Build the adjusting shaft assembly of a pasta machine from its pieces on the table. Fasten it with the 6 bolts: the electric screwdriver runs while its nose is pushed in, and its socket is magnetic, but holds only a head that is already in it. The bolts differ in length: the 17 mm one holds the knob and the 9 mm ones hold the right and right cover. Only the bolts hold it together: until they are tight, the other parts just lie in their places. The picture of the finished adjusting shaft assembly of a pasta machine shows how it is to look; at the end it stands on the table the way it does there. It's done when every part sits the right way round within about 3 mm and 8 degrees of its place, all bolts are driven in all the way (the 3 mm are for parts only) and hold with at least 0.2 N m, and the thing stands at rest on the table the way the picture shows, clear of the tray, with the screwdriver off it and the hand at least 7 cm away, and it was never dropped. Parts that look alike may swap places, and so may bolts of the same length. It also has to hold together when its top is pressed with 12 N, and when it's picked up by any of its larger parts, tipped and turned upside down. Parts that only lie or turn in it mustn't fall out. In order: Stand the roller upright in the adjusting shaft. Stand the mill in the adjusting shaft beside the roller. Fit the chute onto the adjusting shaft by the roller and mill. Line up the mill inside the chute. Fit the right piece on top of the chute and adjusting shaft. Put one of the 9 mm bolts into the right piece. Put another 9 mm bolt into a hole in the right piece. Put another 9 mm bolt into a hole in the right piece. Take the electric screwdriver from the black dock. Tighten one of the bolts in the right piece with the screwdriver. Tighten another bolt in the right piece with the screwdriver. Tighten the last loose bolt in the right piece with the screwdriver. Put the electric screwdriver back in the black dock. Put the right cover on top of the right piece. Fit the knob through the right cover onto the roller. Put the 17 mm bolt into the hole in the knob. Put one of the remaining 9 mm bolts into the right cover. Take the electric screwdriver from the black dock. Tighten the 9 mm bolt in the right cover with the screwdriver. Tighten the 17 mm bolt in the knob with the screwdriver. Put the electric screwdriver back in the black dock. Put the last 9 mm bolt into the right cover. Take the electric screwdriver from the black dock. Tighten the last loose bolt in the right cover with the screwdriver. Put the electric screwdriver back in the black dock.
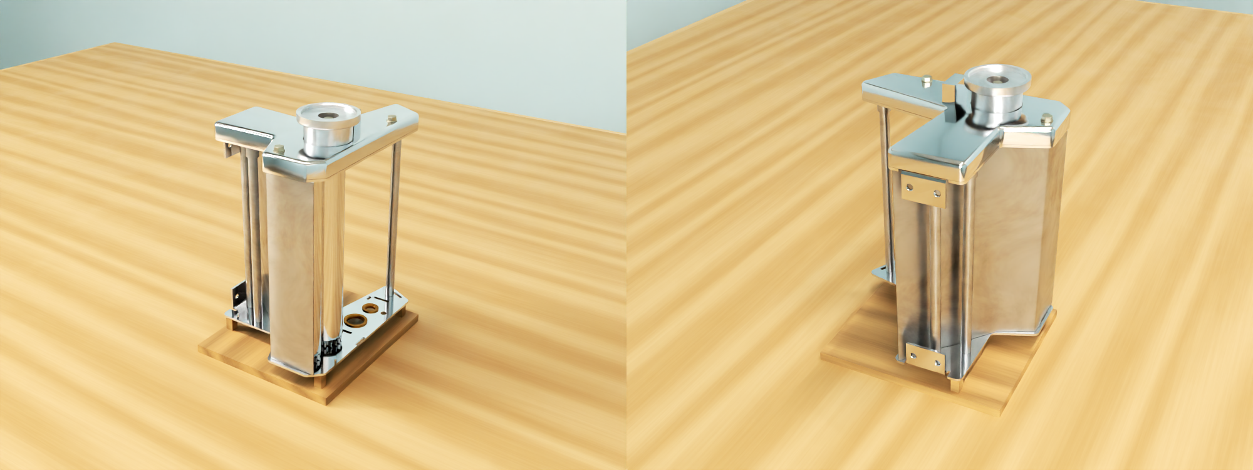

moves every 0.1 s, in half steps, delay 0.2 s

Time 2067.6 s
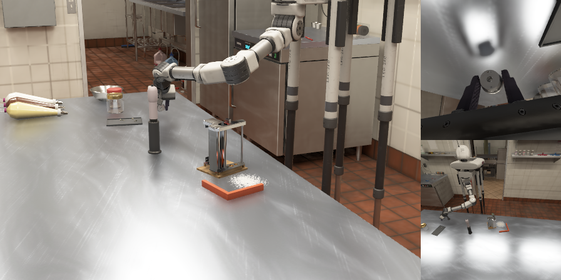C517 R445654850488577562402501481038e521595761

R500518500526500505500
R500514500512500502500
hold
hold
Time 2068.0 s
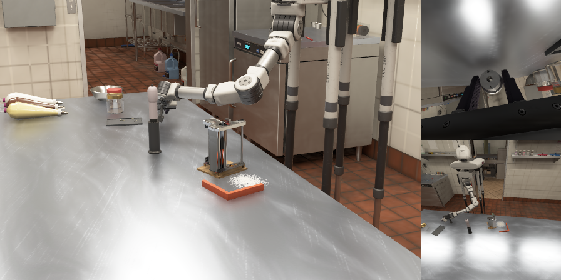C517 R444658850484557581402500481038e534614763

R500500500500500500500
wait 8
R500502500
R502504500
R502506500
R502506500
